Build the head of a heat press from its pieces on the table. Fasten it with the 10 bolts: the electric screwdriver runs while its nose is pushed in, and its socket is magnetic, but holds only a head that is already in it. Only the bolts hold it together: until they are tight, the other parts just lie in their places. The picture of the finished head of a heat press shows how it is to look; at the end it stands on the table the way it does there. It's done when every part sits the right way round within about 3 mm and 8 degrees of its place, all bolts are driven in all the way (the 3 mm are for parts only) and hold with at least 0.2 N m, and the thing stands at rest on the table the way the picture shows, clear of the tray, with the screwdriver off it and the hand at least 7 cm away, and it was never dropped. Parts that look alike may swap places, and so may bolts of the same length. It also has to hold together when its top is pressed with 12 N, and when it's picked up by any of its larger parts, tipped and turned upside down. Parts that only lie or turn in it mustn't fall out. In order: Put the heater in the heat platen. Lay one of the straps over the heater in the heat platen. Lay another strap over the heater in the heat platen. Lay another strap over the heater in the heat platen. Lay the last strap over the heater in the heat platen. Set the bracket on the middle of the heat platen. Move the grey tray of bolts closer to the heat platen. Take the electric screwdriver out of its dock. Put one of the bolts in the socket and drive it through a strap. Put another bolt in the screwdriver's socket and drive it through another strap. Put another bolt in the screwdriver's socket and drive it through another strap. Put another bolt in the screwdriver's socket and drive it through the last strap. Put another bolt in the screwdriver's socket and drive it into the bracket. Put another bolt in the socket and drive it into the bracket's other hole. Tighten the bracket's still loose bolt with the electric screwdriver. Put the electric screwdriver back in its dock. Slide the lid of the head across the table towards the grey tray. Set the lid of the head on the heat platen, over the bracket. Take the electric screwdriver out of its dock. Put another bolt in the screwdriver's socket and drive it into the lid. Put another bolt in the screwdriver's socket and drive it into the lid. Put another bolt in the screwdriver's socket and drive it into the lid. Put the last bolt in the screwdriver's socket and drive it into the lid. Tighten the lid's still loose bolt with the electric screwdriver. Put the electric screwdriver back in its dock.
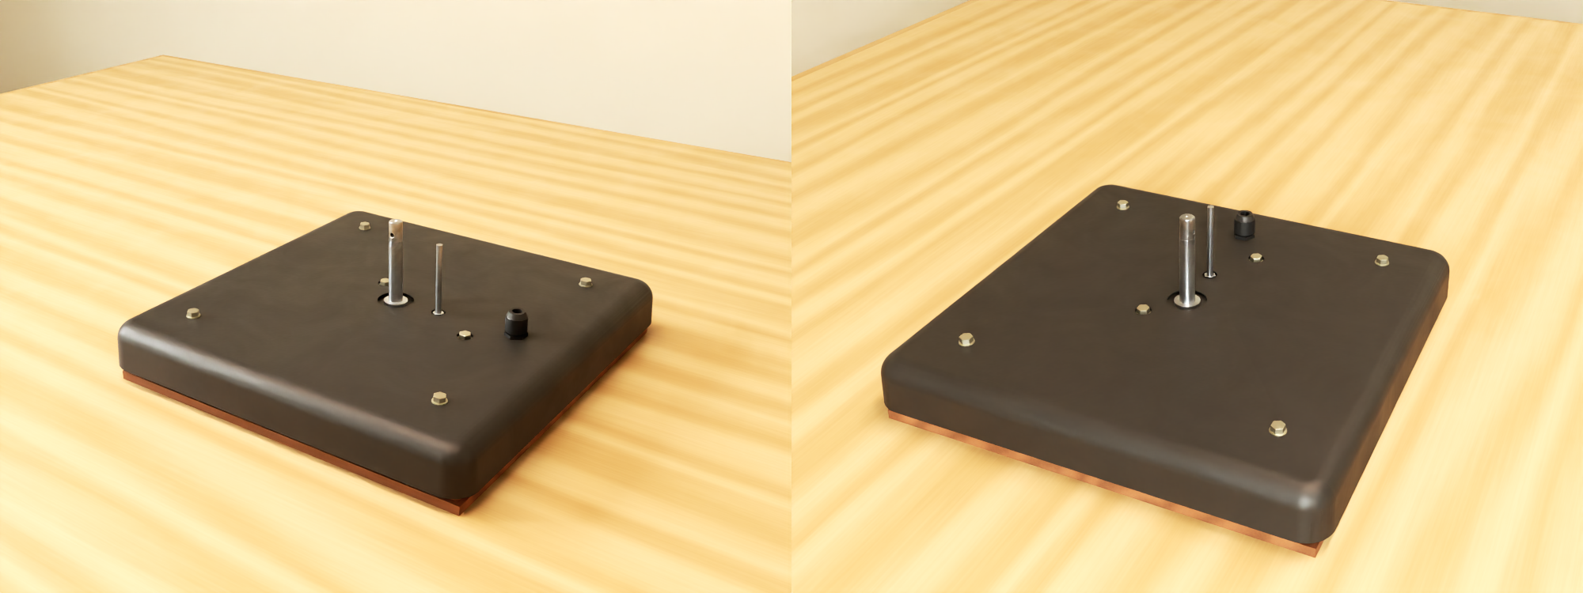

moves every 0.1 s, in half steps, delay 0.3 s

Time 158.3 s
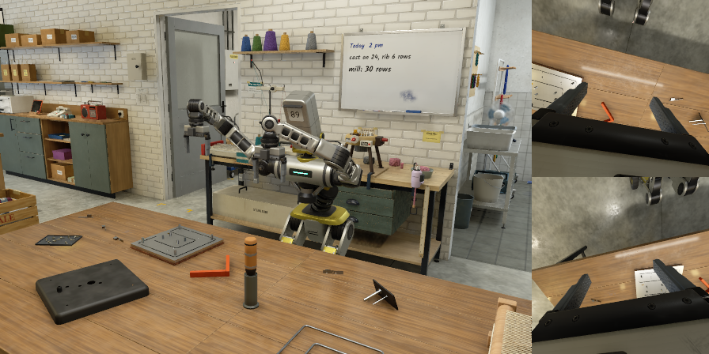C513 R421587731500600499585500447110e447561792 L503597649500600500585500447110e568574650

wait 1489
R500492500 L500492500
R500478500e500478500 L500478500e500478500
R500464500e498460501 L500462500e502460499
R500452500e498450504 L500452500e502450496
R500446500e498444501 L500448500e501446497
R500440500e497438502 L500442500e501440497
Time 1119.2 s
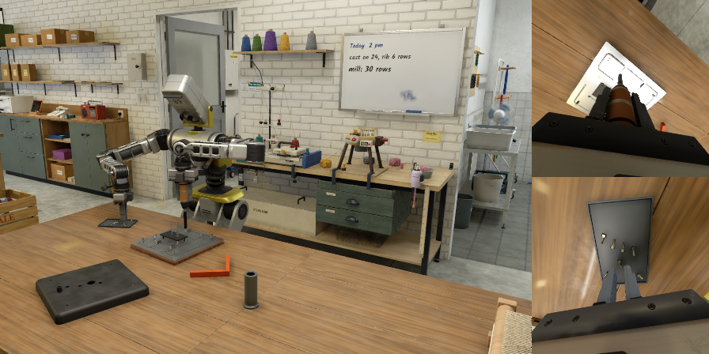C513 R340657704500600499496501600014e303601767 L417623667500600500598500479036e488571660

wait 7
R500500500500500500495
R500510500500504500500
R500524500500510500500 L501500497
R500528500500508500500 L501502497
R498524501 L499504498
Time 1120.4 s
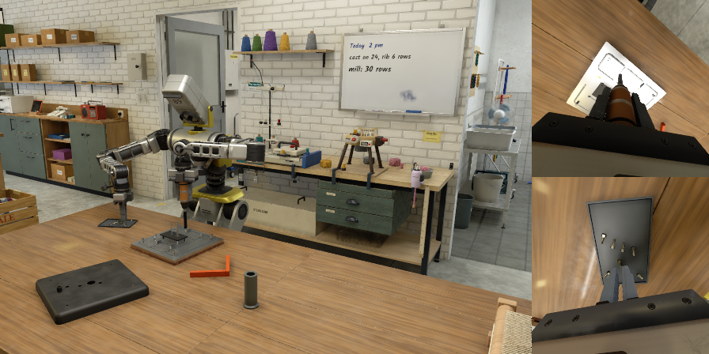C513 R340657704500600499496501600008e303601767 L417623667500600500598500479036e488571660

R499514503 L497504499
R501506502500500500492 L498504501
L499502498
hold
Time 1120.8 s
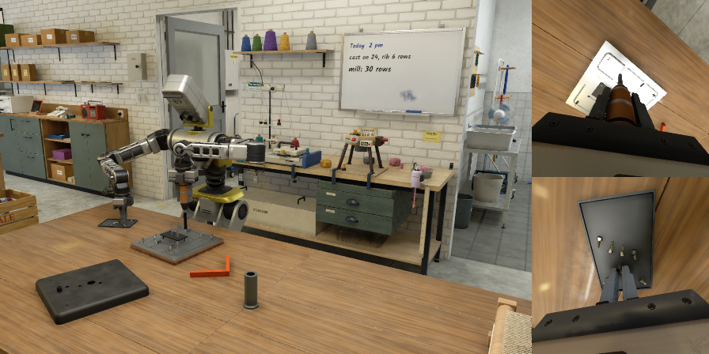C513 R340663704500600499501501600009e304604767 L417624666500600500598500479036e488572660

hold
L502498499
hold
L503498501
hold
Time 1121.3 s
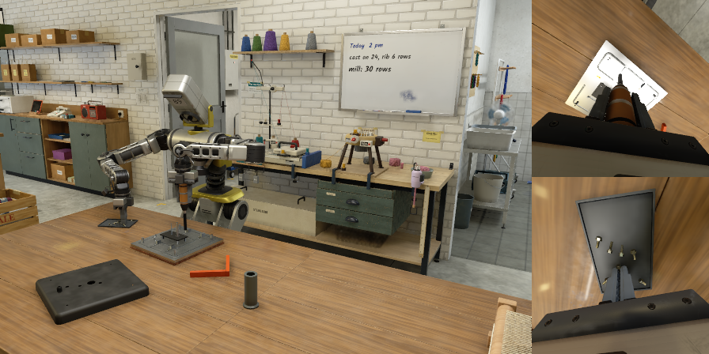C513 R340663704500600499501501600003e304604767 L416625666500600500598500479036e488572660

L501500502
L498500501
L496500502
L496498500
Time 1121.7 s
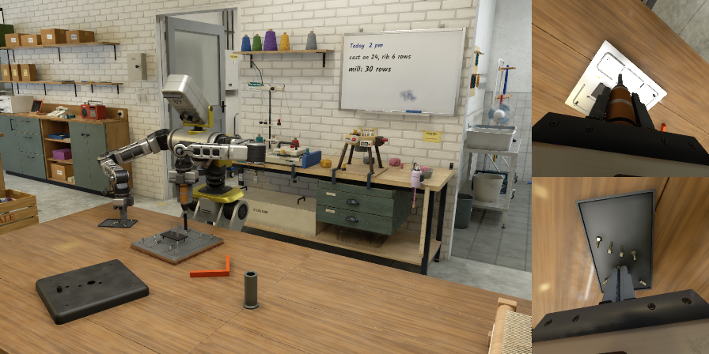C513 R340663704500600499501501600003e304604767 L417625666500600500598500479036e489572660

hold
L499498498
hold
L499500498
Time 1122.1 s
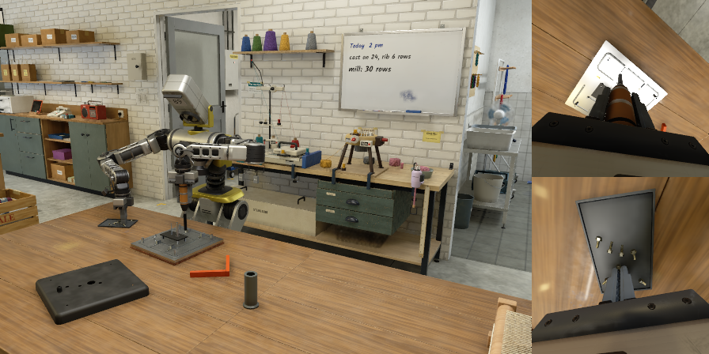C513 R340663704500600499501501600003e304604767 L416625666501600500598499479036e488572659

L500502500
hold
hold
hold
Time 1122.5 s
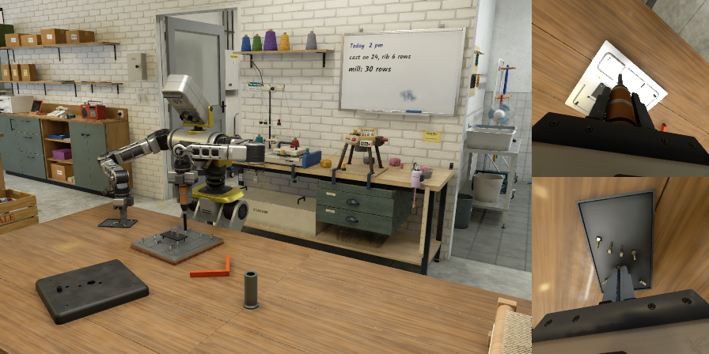C513 R340663704500600499501501600003e304604767 L416625666501600500598500479036e488572659

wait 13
R500502500
R500492500 L500500500
R500474500 L500502500
R500454496496498502500e494474496 L500506500
R503444492493492503500 L500506500
R507456486487484506500 L501506502
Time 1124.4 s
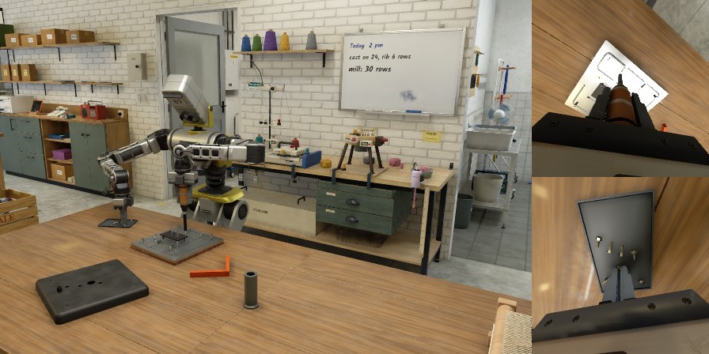C513 R340662704500600499501501600003e304604767 L416626666500600500598500479036e488572660

R510478483483478510500 L500508500
R512492477479476512500 L500508500
R512496477476474511500
R512496477478474510500 L502506499
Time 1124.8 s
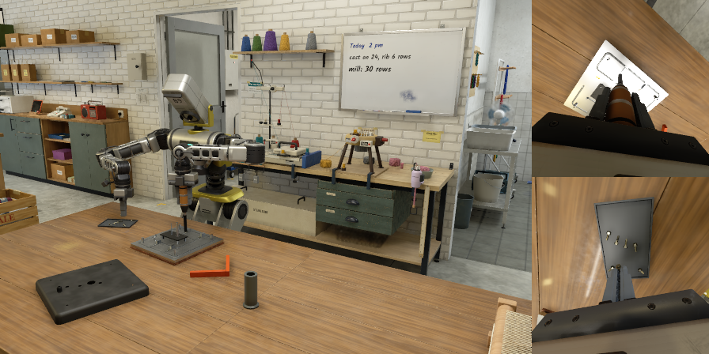C513 R341652703498600493495506600003e303599766 L416627666501600500598499479036e488573659

R512496477479476512500 L502508499
R514496476479476512500
R514494476478474510500 L500506500
R514494478478474510500
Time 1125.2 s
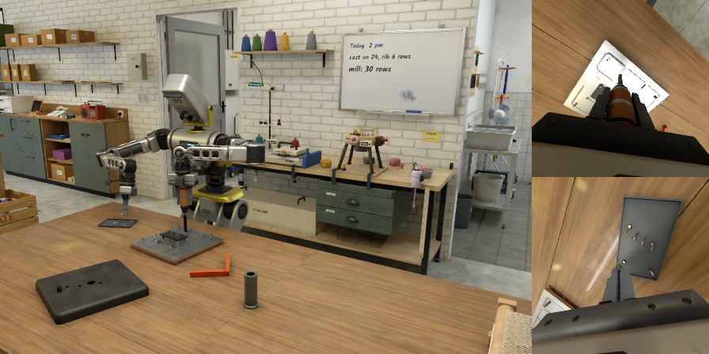C513 R344650698492597476474521594003e302598767 L417627666500600500598500479036e488573660

R514496478477474512500
R514496478477476512500 L500506500
R515492480478476510500
R514490478478474510500 L500508500
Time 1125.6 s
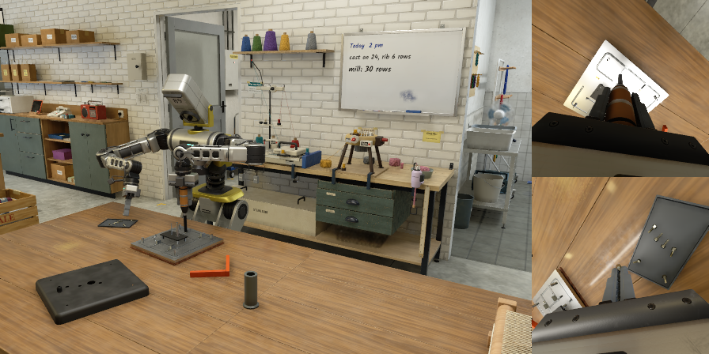C513 R347649693490590458455533583003e302599768 L417628666500600500598500479036e488573660

R515492480479474512500
R515494480479476512500 L501508502
R515494480478474510500 L501508502
R515494480478474510500 L500508500
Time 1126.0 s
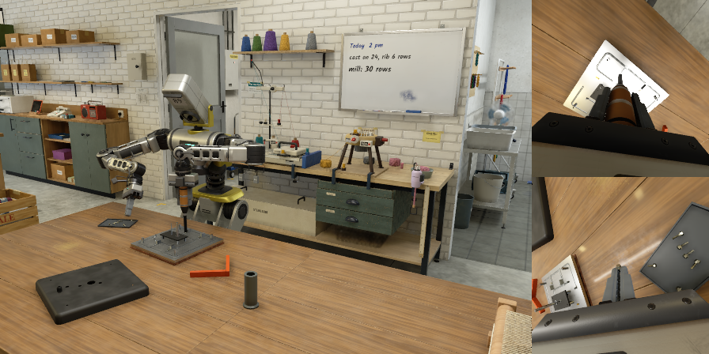C513 R350647688493581442437541565003e302600770 L417628666500600500598500479036e488573659

R517492479477474512500
R517492479477474512500
R515494480478476510500
R515494480478476510500
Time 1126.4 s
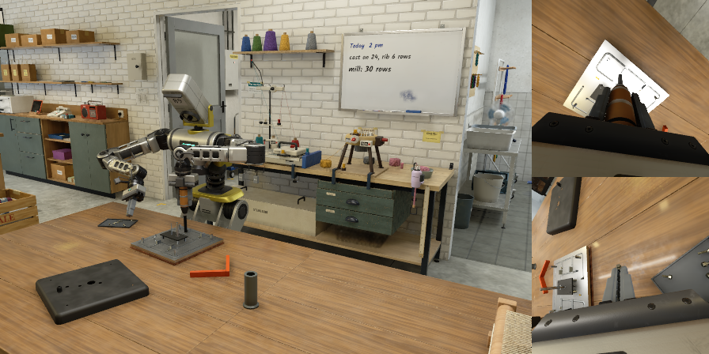C513 R353646684498571430424544547003e302602772 L417628666500600500598500479036e488573659

R515494480479474512500 L500508500
R518496481479474512500
R519494483478476510500
R518492481478476510500
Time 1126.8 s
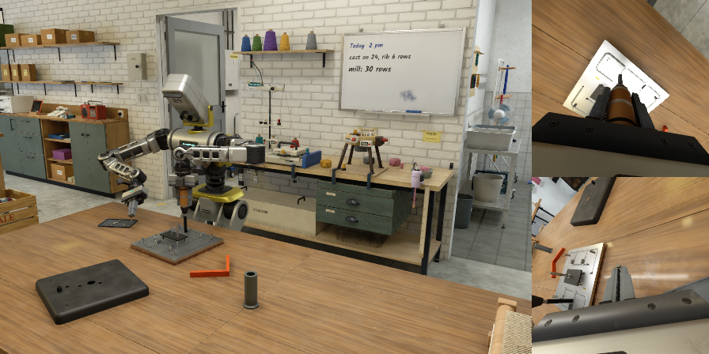C513 R357644679508556418412542521003e302603775 L417628666500600500598500479036e488573659

R518492481478474510500
R519492483479474512500
R517492484477474512500
R520492485476474511500
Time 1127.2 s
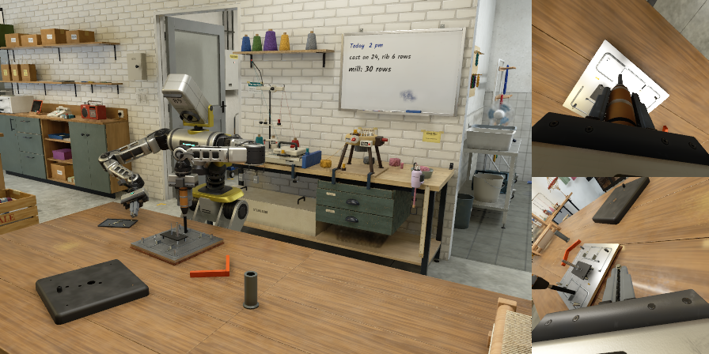C513 R361643675520544412407536496003e302605776 L417629666500600500598500479036e488573659

R520492485478476510500
R517492484479476512500
R518494486479474512500
R518494486478474510500
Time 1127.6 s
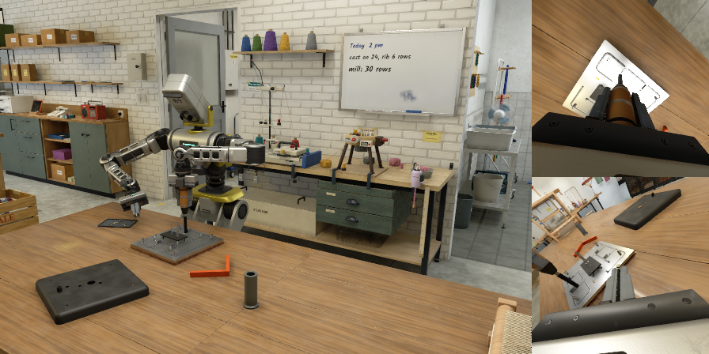C513 R366641672535531411407525472003e303608776 L417629666500600500598500480036e488573659

R518494487478476510500
R513496490483478510500
R511496491486482508500
R506498493491490504500
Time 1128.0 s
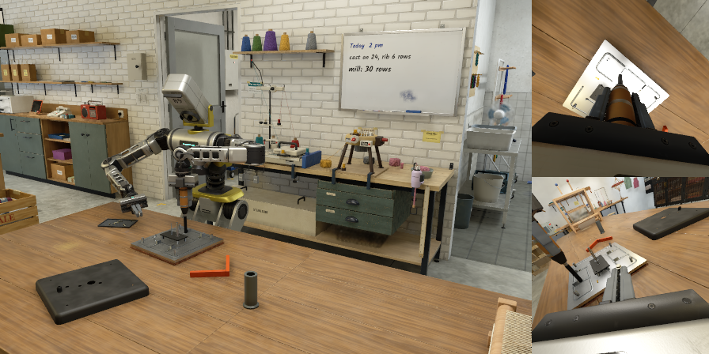C513 R370639668550520416413510451003e306613775 L417629666501600500598500480036e488573659

hold
hold
R500500500500500500500
hold
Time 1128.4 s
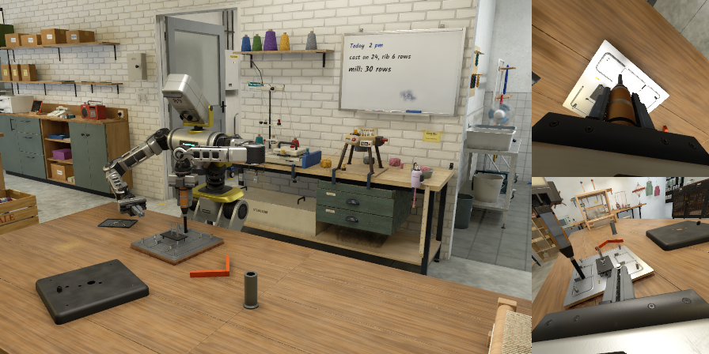C513 R372639666560514421420499440003e308616774 L417629666501600500598500480036e488573659

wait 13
L500504500
L500494500
L501480502
L493462503
R500498500 L481446502
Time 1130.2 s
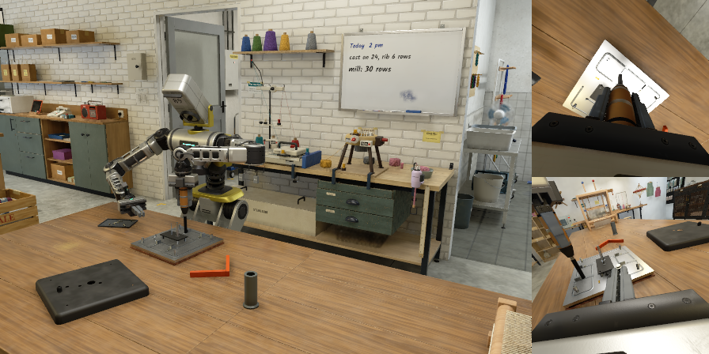C513 R372639666560514421420499439003e309616774 L417628666501600500598500479036e488573659

L454448501
L428454499
L412456499e410468490
L409454501
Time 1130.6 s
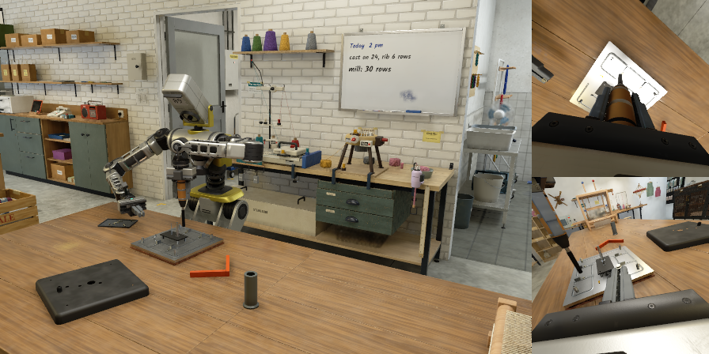C513 R372639666560514421420499439003e308616774 L414620667500600500598500479036e486571659

L408452504
L408452504
L410454505
L417458506
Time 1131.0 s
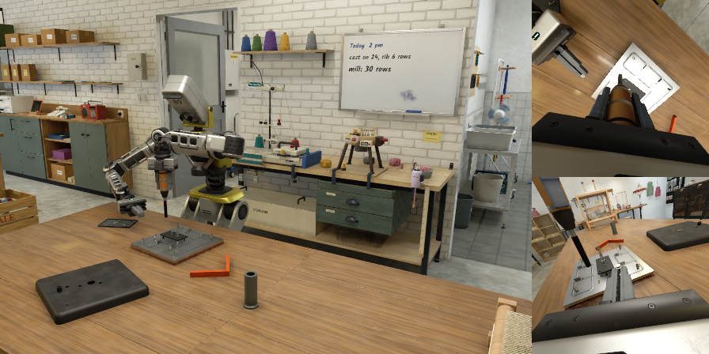C513 R372639666560514421420499439003e308617773 L394610667501600501598499479036e467564657

L436466504
L457476502
L478488499
hold
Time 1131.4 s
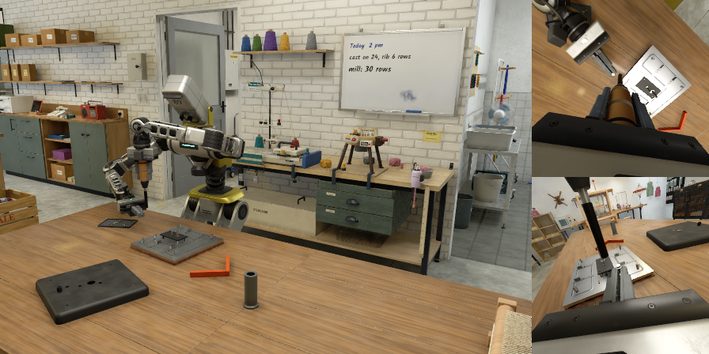C513 R372639666560514421420499439003e308617773 L375600668501600501598499479036e447559660

L500498500
hold
hold
hold
hold
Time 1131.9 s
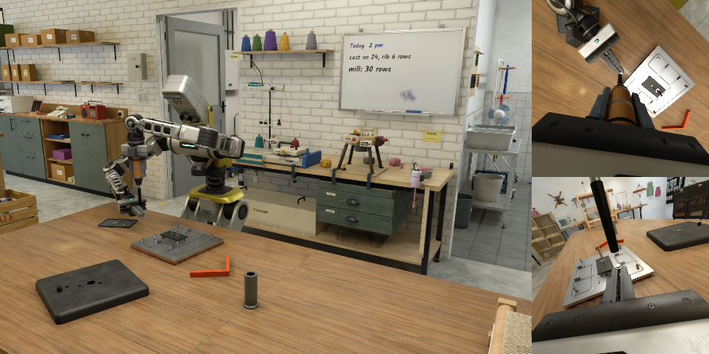C513 R372639666560514421420499439003e308617773 L371598668500600500598500479036e441558662

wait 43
L500502500
L504512498e505500498
L505522498
L506522499
L504520498
L502512499
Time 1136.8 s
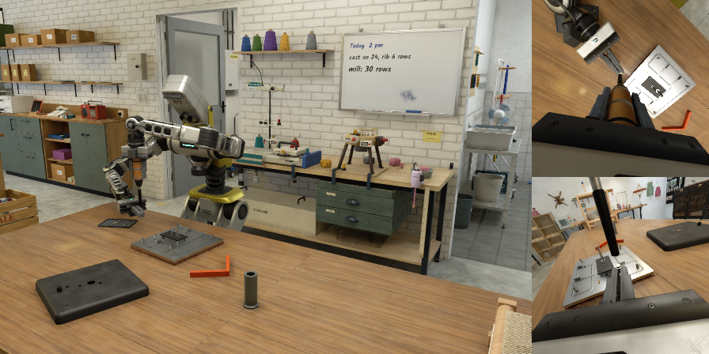C513 R372639666560514421420499439003e308617773 L371601668500600500598500479036e442558662

L500506500
L500504500
L500504500
R500498500 L500506500
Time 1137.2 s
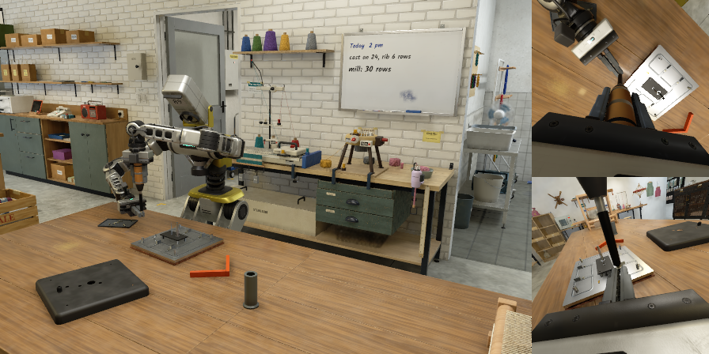C513 R372639666560514421420499439003e308617773 L372605667500600500598500479036e443560661

L500508500
L502510499
hold
hold
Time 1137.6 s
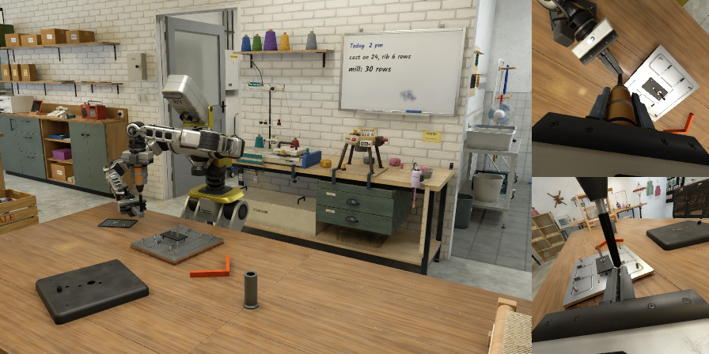C513 R372639666560514421420499440003e308616773 L372606667500600500598500479036e443561661

L501506502
hold
R500494500
hold
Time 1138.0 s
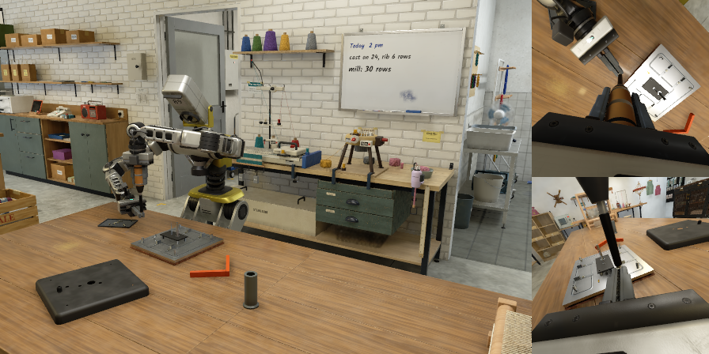C513 R372639666560515421420499439002e308616773 L372606667500600500598500480036e443561660

hold
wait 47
R500498500497500499515 L500502500
R500498500497500499511 L502500499
L501498502
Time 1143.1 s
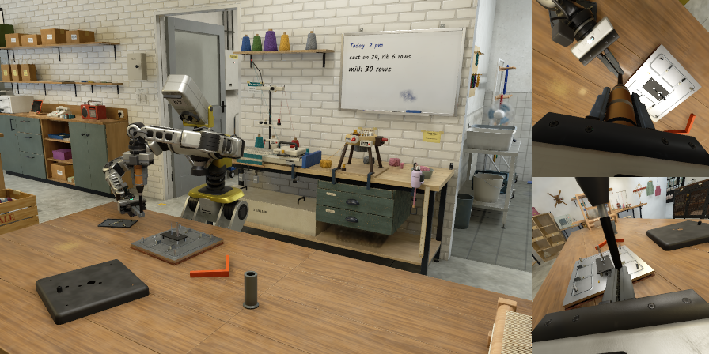C513 R372639666560514421420499439003e308616773 L372606667500600500598500479035e443561660

L501492502
hold
L500494500
L500484500
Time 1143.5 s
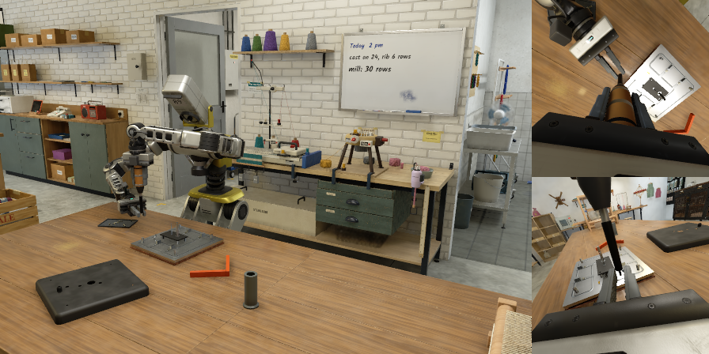C513 R372638666560513421421499439014e308617773 L372607667500600500598500479035e443561660

L500468500
R495498509 L509464485
R486496522 L526470460
R475496533506504499500 L540480436e540492491
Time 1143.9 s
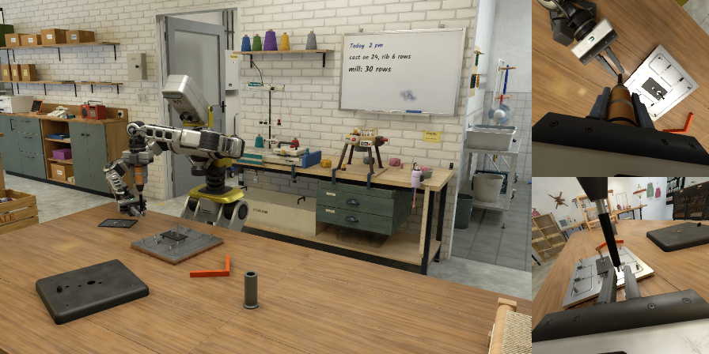C513 R372639666560513421420499439014e308617774 L372604667500600500598500479035e443560661

R467498539514512496500 L547490424
R469500533519520494500 L550502421
R476504524523522492500 L551512423
R480506515523524492500 L546532431
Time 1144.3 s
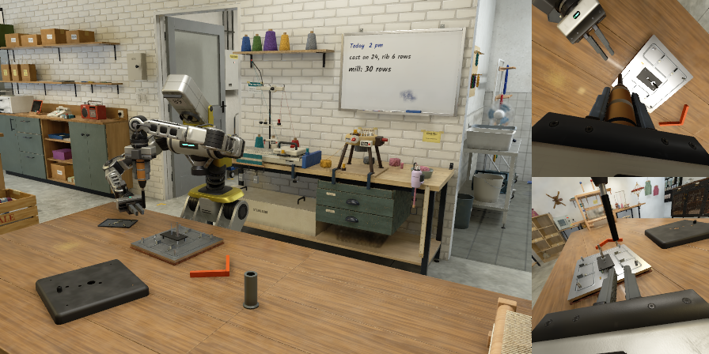C513 R369638671559515421420500440014e306615778 L377599659500600500598500479035e448558660

R482508514523524492500 L535558450
R481508517525524491500 L523576463e525532491
R479508518525524491500 L519578470
R479508518525524491500 L514568478
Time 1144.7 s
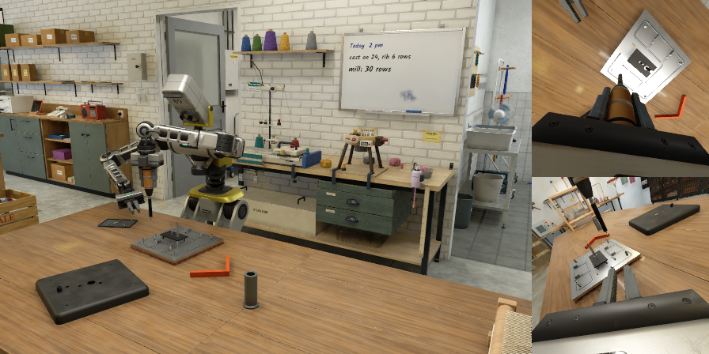C513 R363639677544526414410515458014e301606783 L389604641500600501598500479035e457562657

R481510517525524491500 L507550490
R481508517523524492500 L502528499
R482506519523526492500
R482506519525526491500 L500498500
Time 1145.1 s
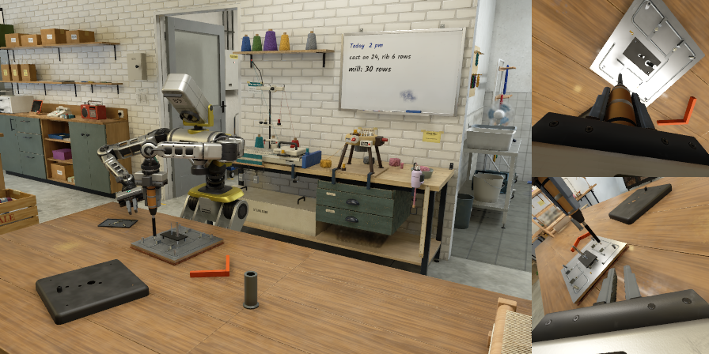C513 R358641680531540414406528480014e299598782 L393621635500600500598500479035e461569656

R482508519525524491500
R483508521525524491500
R483510521525524491500
R483510521525524491500
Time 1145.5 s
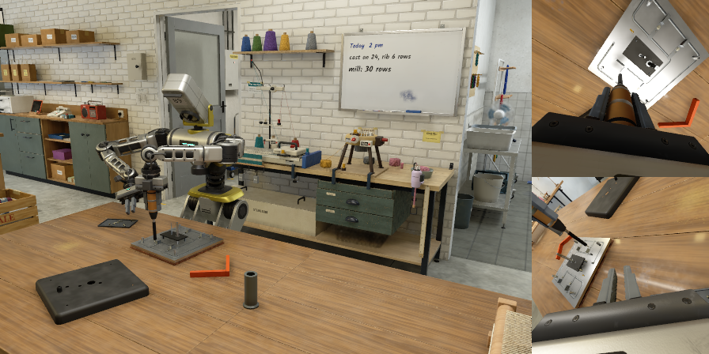C513 R354642685517554418407536504014e298593781 L393623635500600500598500479035e462571655

R481508522525524491500
R484506523523524492500
R484506523524524494500
R483506521525524493500
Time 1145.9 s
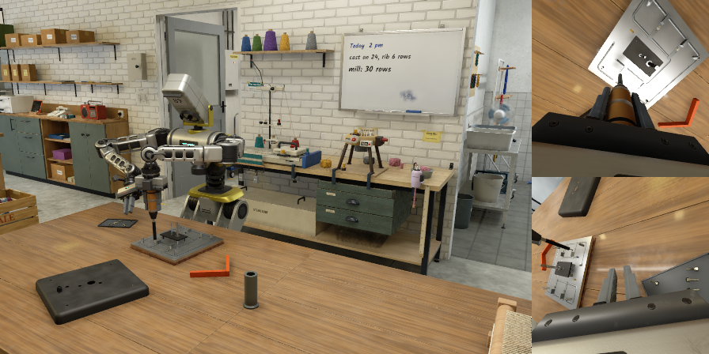C513 R350645689507568427412539528014e297589780 L393623635500600500598500479035e462571655

R483508521525524491500
R484506523525524491500
R485506524525524491500
R486506522525524491500
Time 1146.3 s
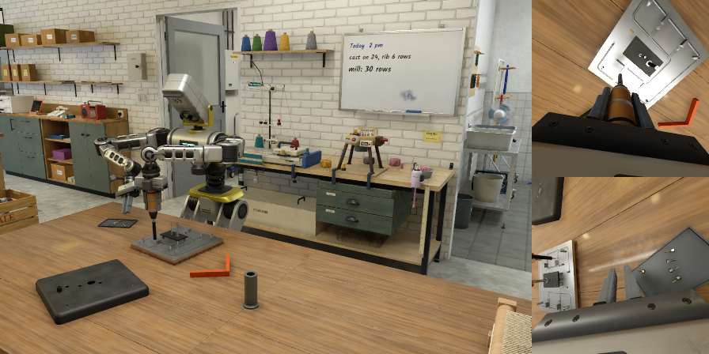C513 R346646694499580440422537551014e297586777 L393623635500600500598500479035e462571655

R486506522523524492500
R485506524523526492500
R487504525525526491500
R489504525525524491500
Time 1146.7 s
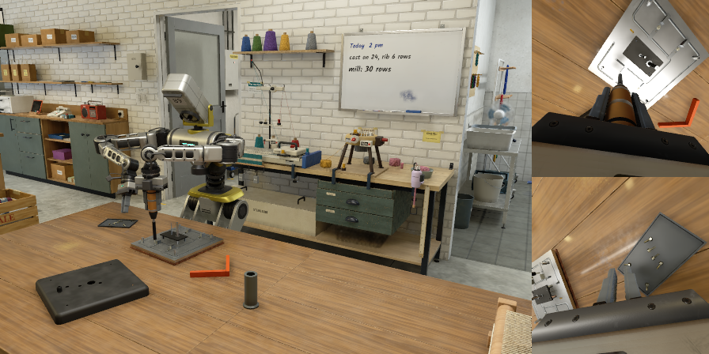C513 R343647699495590457436530570014e297583775 L393623635500600500598500479035e462571655

R486504524525524491500
R486504524525524491500
R488504523525524491500
R487510521523524492500
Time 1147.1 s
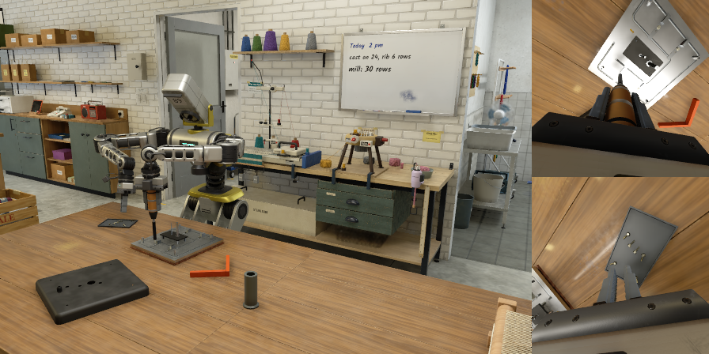C513 R340649705495597475453519586014e298582774 L393623635500600500598500479035e462571655

R489520520521522493500
R492528517515516495500
R496534506508506499500
R498528501
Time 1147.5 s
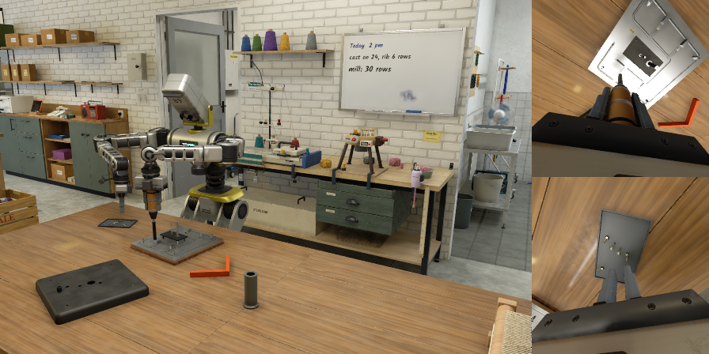C513 R337651710498600494471506595014e298582772 L393623635500600500598500479035e462571655

R498514501
hold
hold
hold
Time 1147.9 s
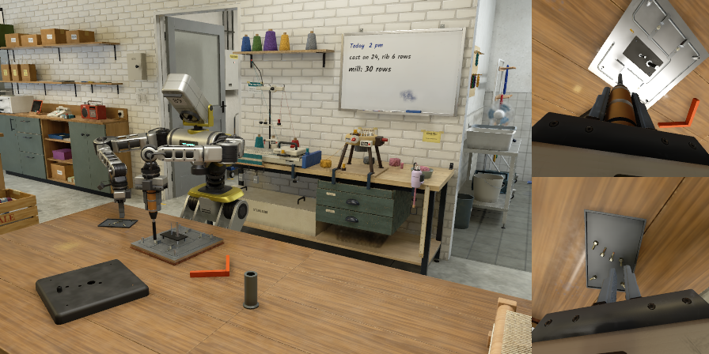C513 R336657711500600500475500597014e299585771 L393623635500600500598500479035e462571655

hold
hold
hold
hold
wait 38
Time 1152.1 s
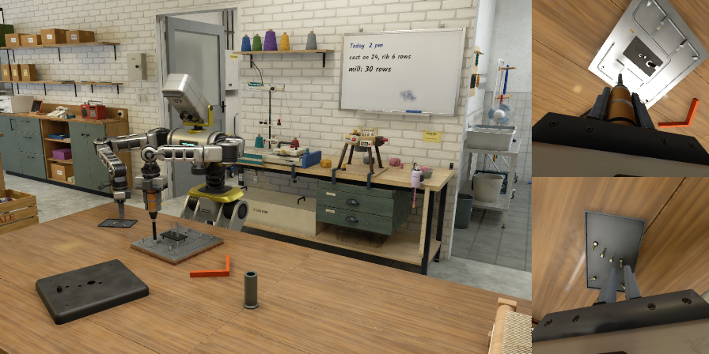C513 R336657711500600499475501597014e299585771 L393623635500600500598500479035e462571655

hold
hold
hold
hold
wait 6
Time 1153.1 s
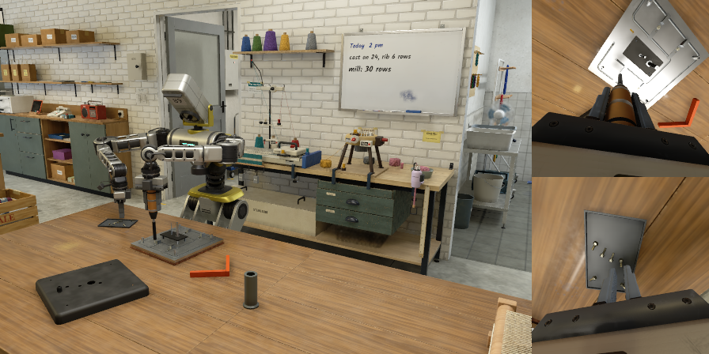C513 R336657711500600499475501597014e299585771 L393623635500600500598500479035e462571655

hold
hold
hold
hold
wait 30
